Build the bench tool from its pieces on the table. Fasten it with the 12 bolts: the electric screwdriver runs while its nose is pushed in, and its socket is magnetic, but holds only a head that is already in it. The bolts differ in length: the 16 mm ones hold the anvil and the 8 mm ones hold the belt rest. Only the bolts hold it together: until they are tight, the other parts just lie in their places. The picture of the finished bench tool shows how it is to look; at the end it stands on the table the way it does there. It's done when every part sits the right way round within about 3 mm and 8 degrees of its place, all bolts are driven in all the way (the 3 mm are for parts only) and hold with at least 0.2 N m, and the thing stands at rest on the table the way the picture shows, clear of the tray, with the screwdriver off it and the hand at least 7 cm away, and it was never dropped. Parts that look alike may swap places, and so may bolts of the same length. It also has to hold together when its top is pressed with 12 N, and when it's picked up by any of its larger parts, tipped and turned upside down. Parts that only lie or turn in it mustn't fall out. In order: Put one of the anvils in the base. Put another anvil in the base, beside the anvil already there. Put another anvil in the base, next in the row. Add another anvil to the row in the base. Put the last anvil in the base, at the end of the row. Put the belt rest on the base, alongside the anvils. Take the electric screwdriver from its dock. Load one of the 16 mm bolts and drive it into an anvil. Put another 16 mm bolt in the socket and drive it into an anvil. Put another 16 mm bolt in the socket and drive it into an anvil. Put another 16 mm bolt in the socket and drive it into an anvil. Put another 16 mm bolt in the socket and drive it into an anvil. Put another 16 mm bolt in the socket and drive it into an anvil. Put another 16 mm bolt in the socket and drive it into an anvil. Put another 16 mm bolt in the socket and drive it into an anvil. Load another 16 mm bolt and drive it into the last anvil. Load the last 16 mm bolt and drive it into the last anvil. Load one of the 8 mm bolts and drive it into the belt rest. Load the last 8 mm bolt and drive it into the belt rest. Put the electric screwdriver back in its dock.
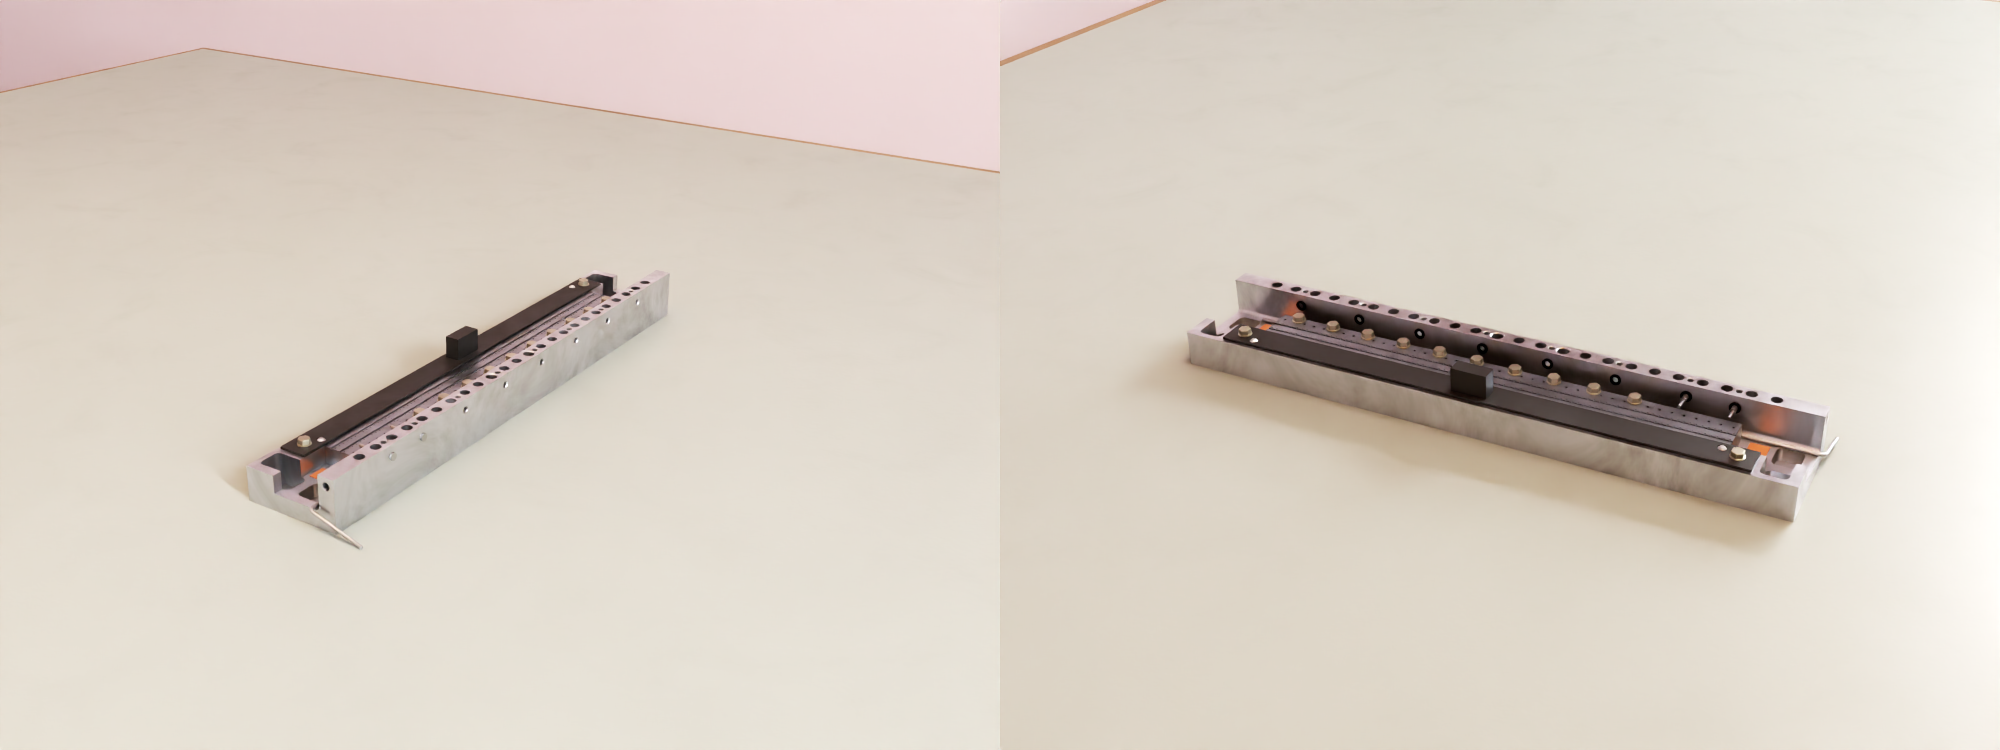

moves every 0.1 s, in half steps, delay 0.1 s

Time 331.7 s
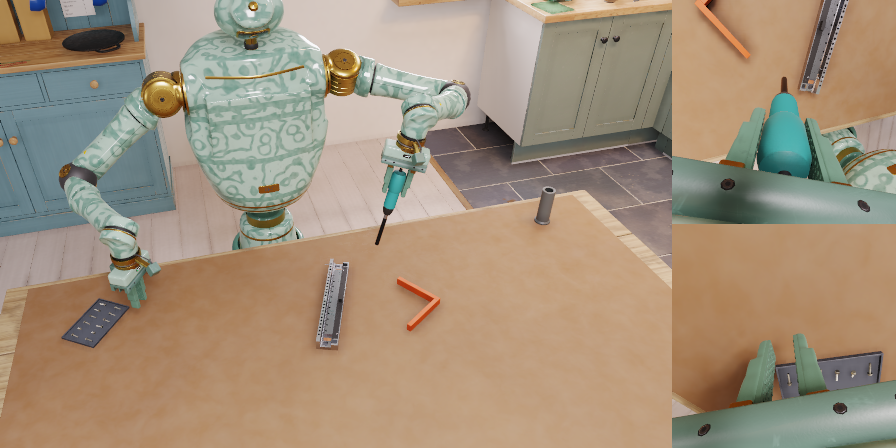C537 R371765525501600500473500404020e330709584 L531711564475597494403476510037e579677631

R401498501500506500507 L390504471496500509500
R397500500500506500500e470466529 L387504474496500509500
R407510498500506500500 L389506481497500510500
R425522501 L392506486497500510500
R456528501499502502500 L394508484497500510500
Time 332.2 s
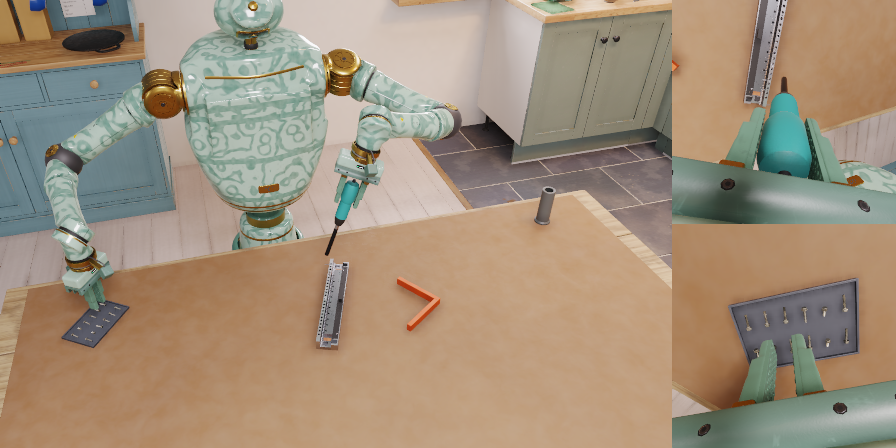C537 R345766525501600500468500405017e320699592 L501713557468594491406469511037e571684610

R483526502 L393508484497500510500
R498518501 L391506482497500512500
R501506502 L391504482497500512500e431530440
L391504483497500510500
L391504483497500510500
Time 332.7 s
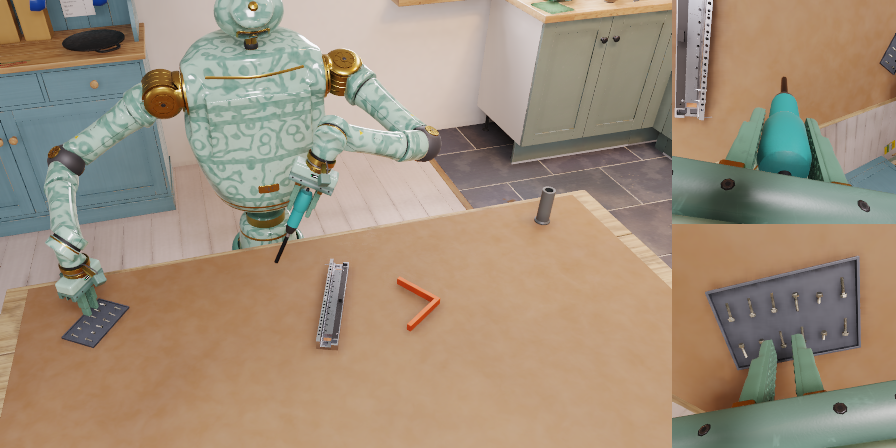C537 R341771525500600500467500406017e321701594 L471716552460591490409461511037e555691592

L391500482496500509500e420522452
L393500482496500509500
L405508485498500508500
L423520488498500506500
L451522491
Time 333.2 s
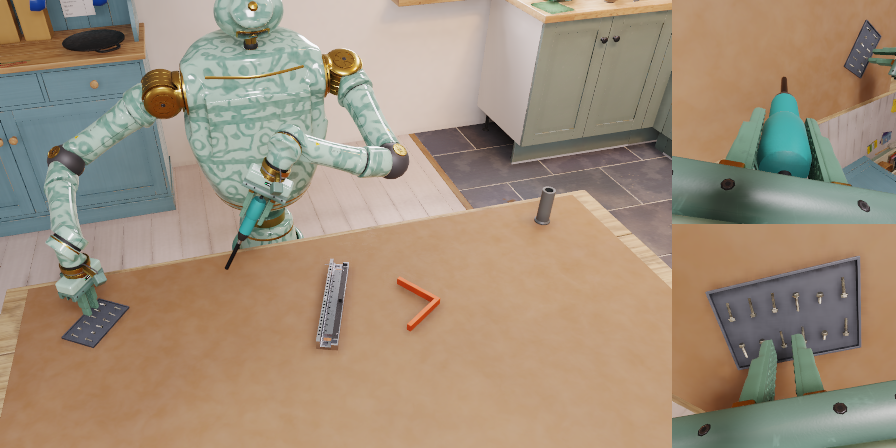C537 R341771525500600500467500406017e321701594 L443718548454588488412455512037e533696579

L476520496499500504500
L492510498
hold
L500500500
hold
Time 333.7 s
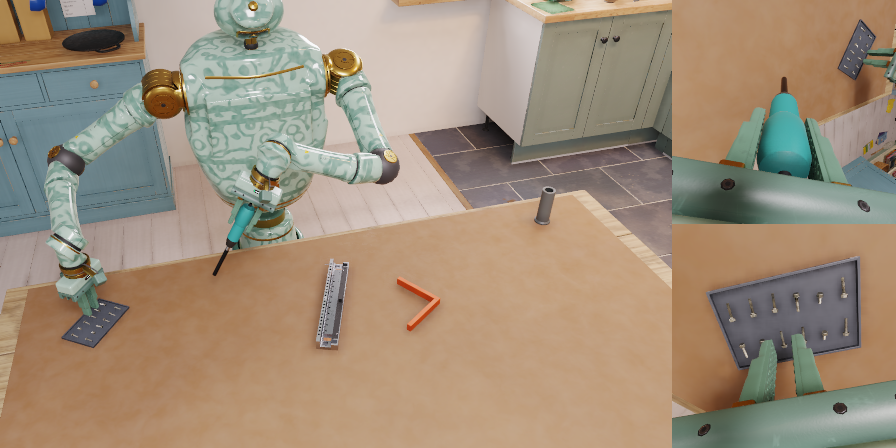C537 R341771525500600500467500406017e321701594 L438721547452587488412453512037e527699579

hold
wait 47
R500502500500500500495
R500506500
R502514501
R501520502
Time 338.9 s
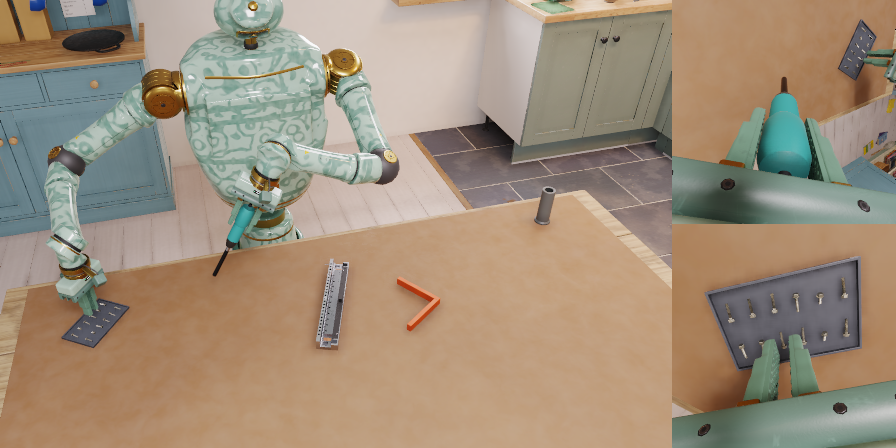C537 R341771525500600500467500406012e321702594 L438722547452587488412454512037e527700579

R501522502502500501500
R501520504
R501516502
R501510502
R500504500
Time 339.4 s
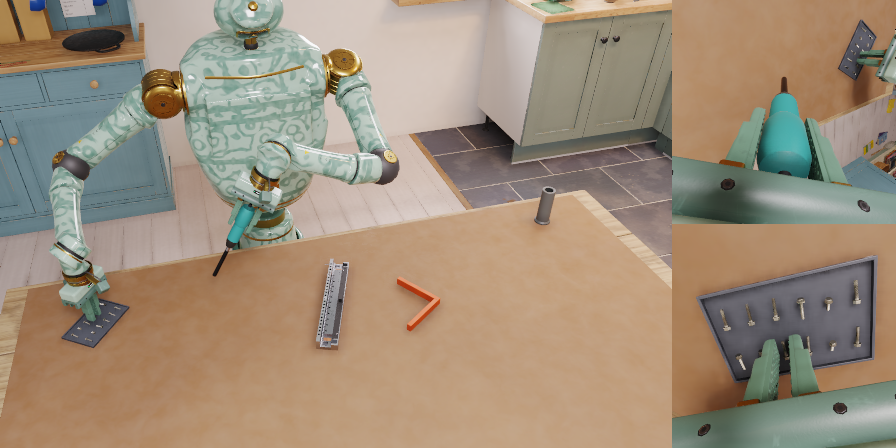C537 R341777526500600501467501406012e323705593 L438722547452587488412454512037e527700579

R500504500
R501502498
hold
R500502500500500500503
R500502500500500500503
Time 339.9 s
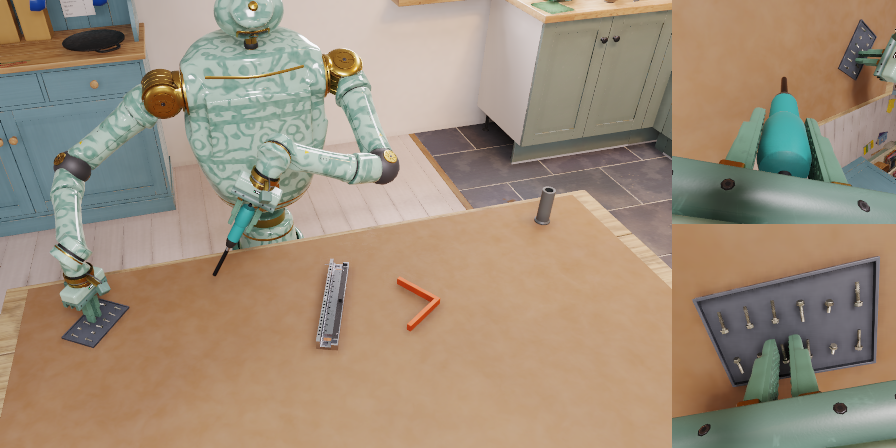C537 R341778525500600501467501406012e324706593 L438722547452587488412454513037e527700579

R500502500500500500494
hold
hold
hold
R500502500500500500493
hold
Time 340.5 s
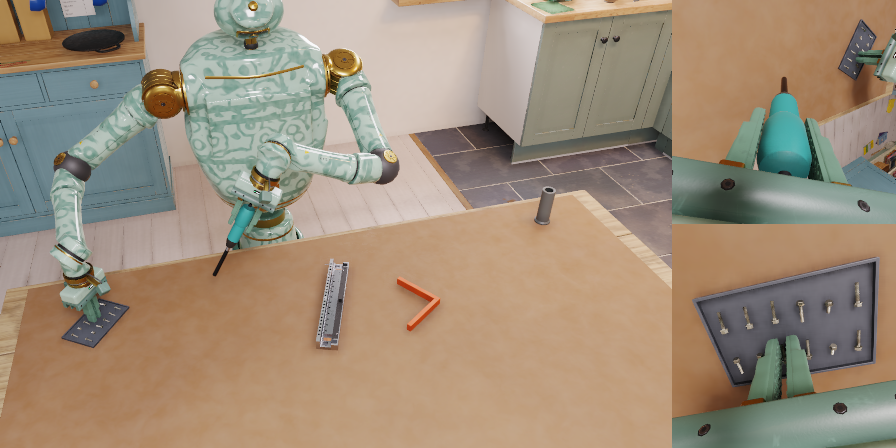C537 R341778525500600501467501405007e324706593 L438722547452587488412453512037e527700579

hold
hold
hold
hold
hold
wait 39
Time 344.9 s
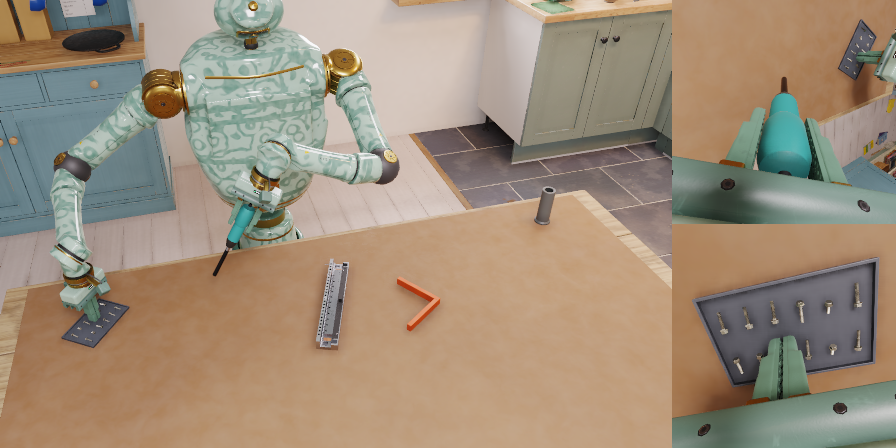C537 R341778525500600501467501405002e324706593 L438722547452587488412453513037e527700579

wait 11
R500500500
R502488501 L499498502
R502472501e491490504 L499498504
R507454504501506498500 L501498504
R514446508502516494500
R535458509506536487500
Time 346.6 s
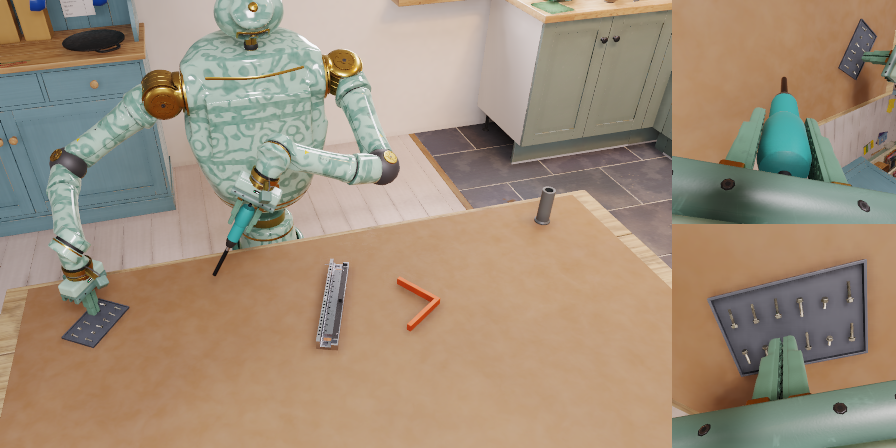C537 R343771526501600500464501407002e322703593 L438722547452587488412454512037e527700579

R557480513509556480500
R566494515514566479500
R570498518516570477500e508512500
R572498517520568478500
R572500517522568479500
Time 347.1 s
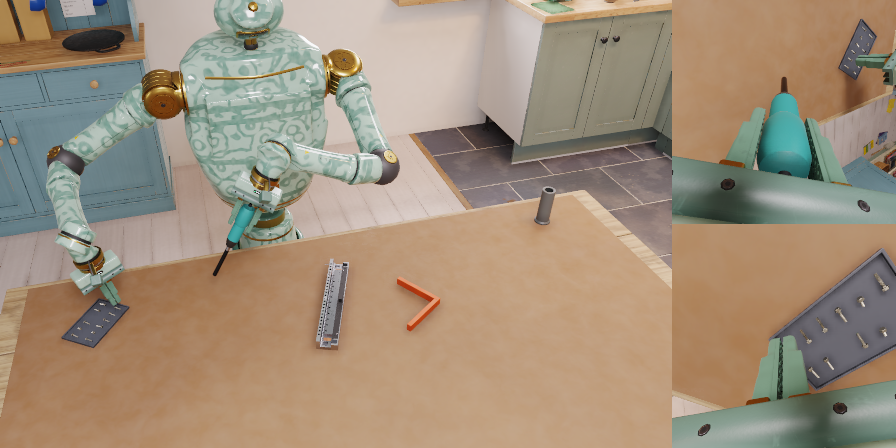C537 R359767530521598506422520440002e321701593 L438722547452587488412453512037e527700579

R571500515526566480500
R569498514528564480500
R569498514531564483500e513518497
R568498516533564484500
R568498516536562483500
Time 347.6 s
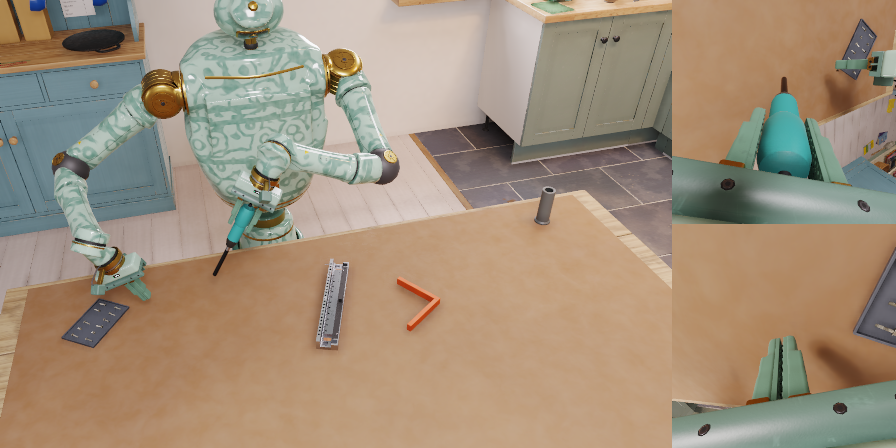C537 R378767533542590511409542503002e323705592 L438722547452587488412454513037e527700579

R567496514540560484500
R567496514543558485500
R569494514545556487500e517524498
R570494516547554488500
R572496517549552486500
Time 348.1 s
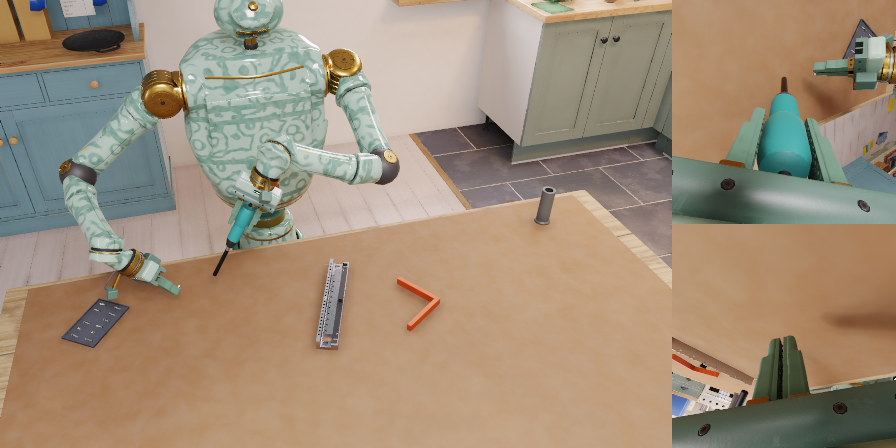C537 R396766537561578516434538565002e327709590 L438722547452587488412454512037e527700579

R568496516551550487500
R564496517553548489500
R550496513546538491500
R537498510533526494500
R521498506518514496500
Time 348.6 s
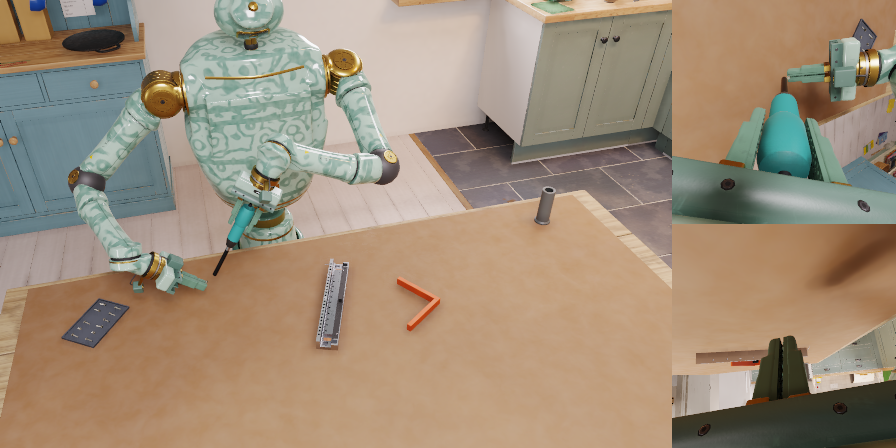C537 R412765541575563519471505596002e332715589 L438722547452587488412454512037e527700579

hold
hold
R500500500500500500500
hold
hold
R499498502
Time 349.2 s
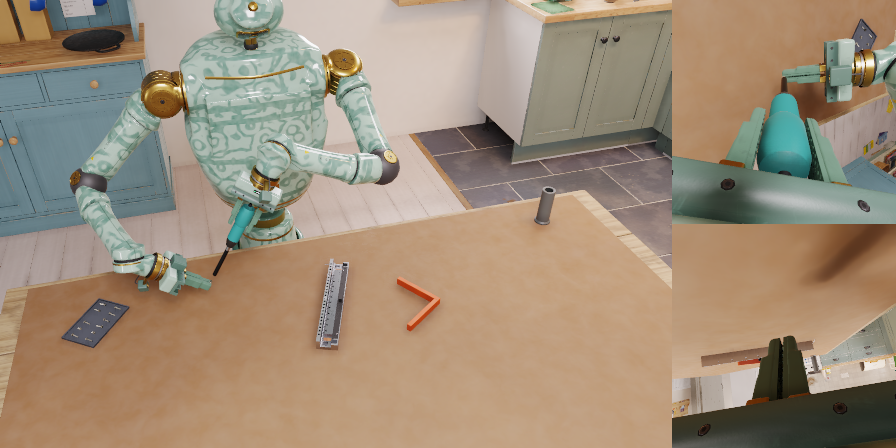C537 R414765541577561520475500597002e333716589 L438722547452587488412453512037e528700579

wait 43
L498502501
L493510502
L489514501e486516507
L489514501
L491512502
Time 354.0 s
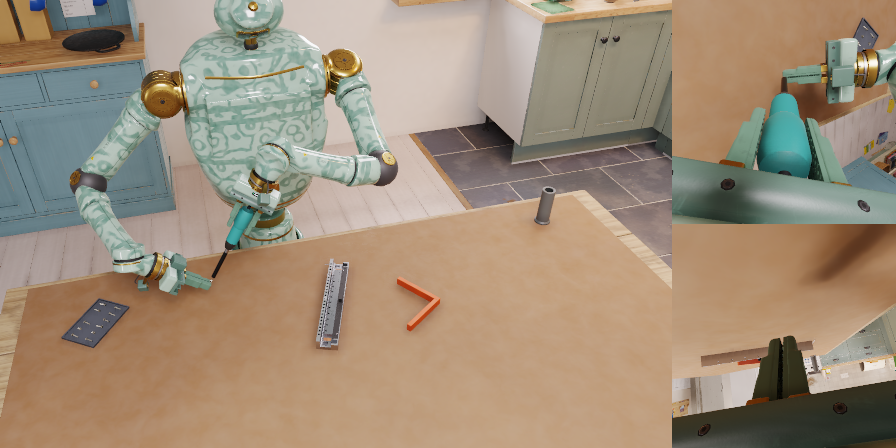C537 R414765541577561520475500597002e333715589 L437724547452587488412454512037e526702580

R500498500 L493508502
L496506501
L497506503
R499498502 L497506503
L494508500
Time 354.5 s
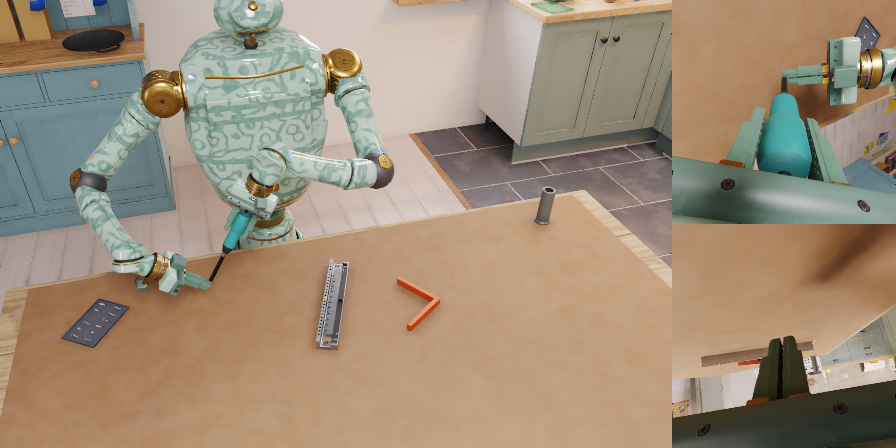C537 R414765541576561520475500597002e333715589 L435727547452587488412453513037e524704580

L494510500
L494508500
L496506501
hold
hold
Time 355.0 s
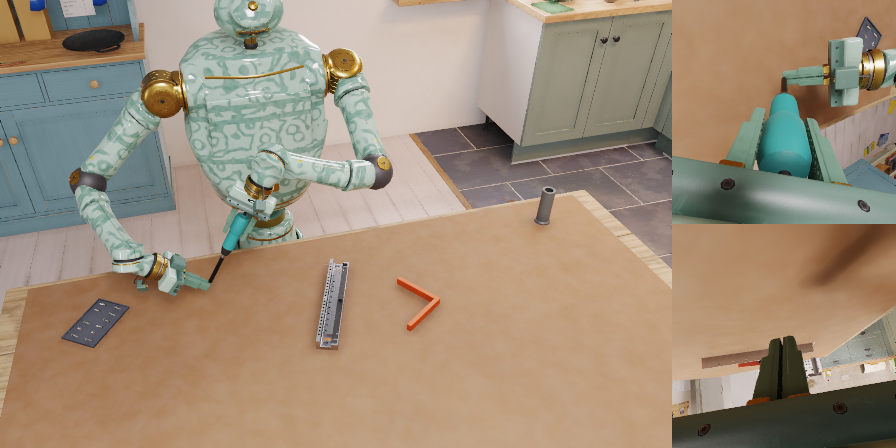C537 R414766541576562519475500597002e333715589 L434728547452587487412453512037e524705581

L500504500
hold
L498502499
L496500501
hold
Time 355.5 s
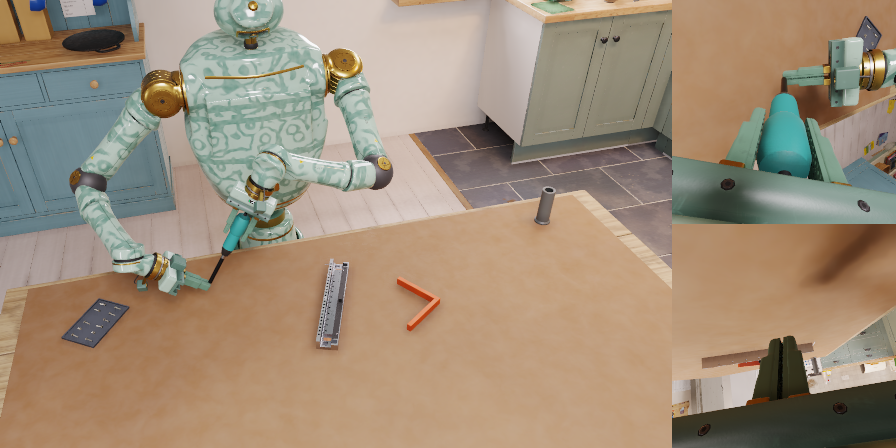C537 R414766541576562519475500597001e333715589 L434729547452587488413453512037e524705581

R504494501 L497500503
L501498502
L501496502
L501496502
hold
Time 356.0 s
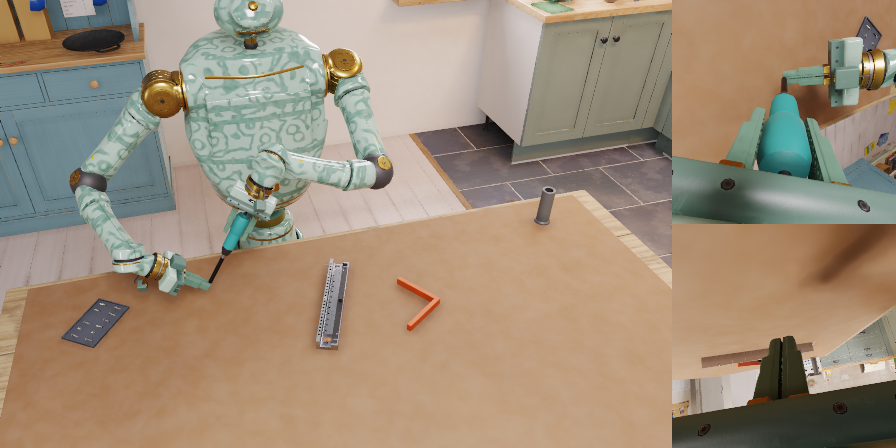C537 R414766541576562519475500597001e333715589 L434728547452587487412454512037e524704581

hold
hold
hold
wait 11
L501498502
L504492501
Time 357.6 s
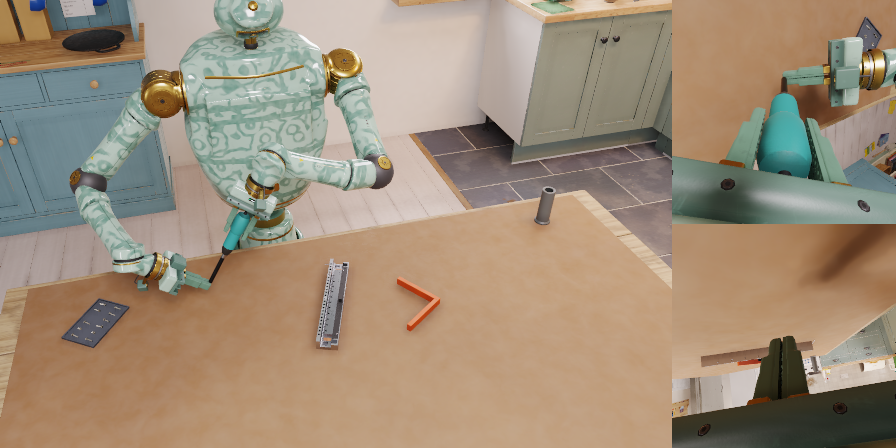C537 R414765541577561520475500597001e333715589 L434728547452587487412454513037e524704581

L506486502
L508476500
L513472499
L513478499
L508486500
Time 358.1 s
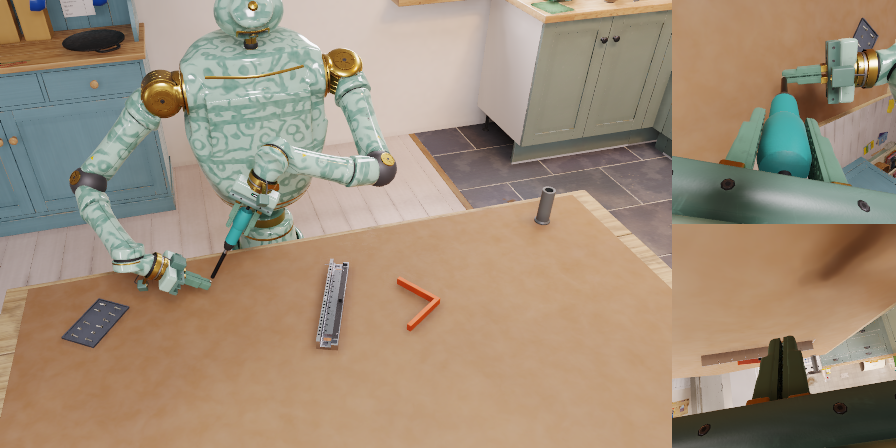C537 R414765541577561519475500597002e333715589 L437724547452587488412453512037e526702580

L504492501
L502494501
hold
hold
hold
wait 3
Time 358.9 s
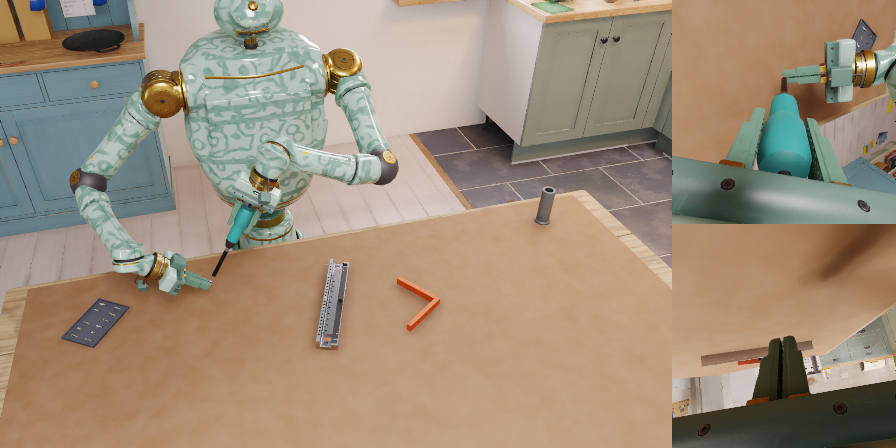C537 R414765541577561520475500597002e333715589 L437722547452587488412454512037e527700579

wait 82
L499500502
L495506503
L491514504
L491516504
L491514504
L493508502
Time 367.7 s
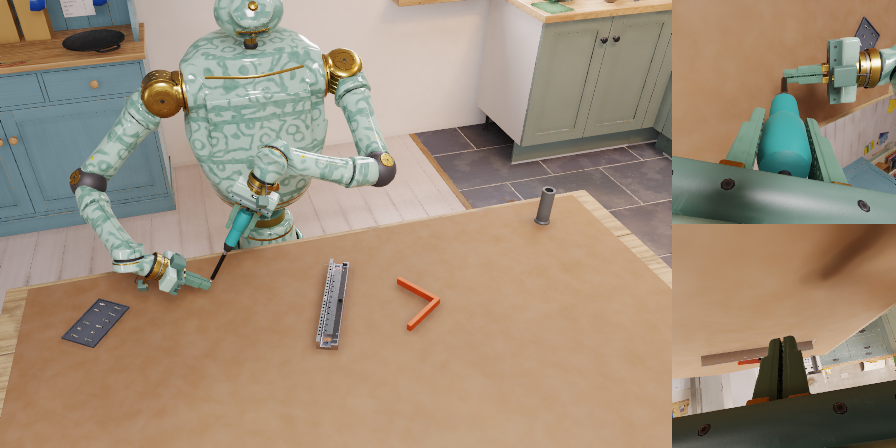C537 R414765541577561520475500597002e333715589 L436726547452587488412454512037e526702580

L496504501
L496504499
L496506499
L496508499
L496510499
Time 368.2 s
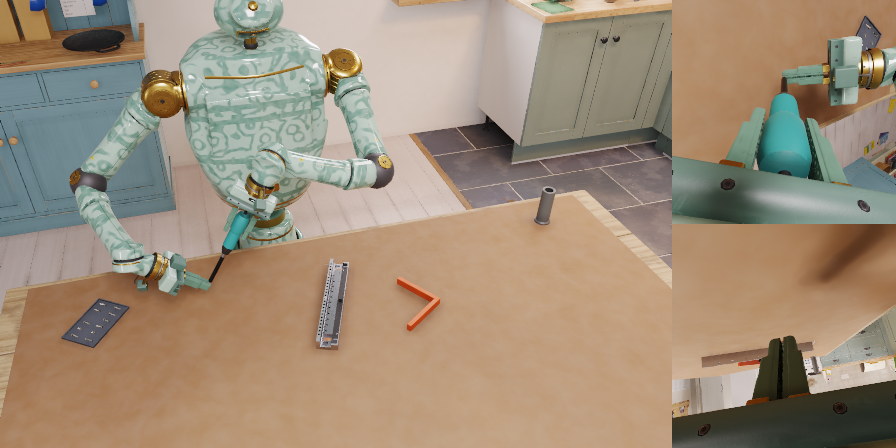C537 R414766541576562519475500597002e333715589 L434728547452587488412453513037e524703580

L496510501
L496508501
hold
hold
hold
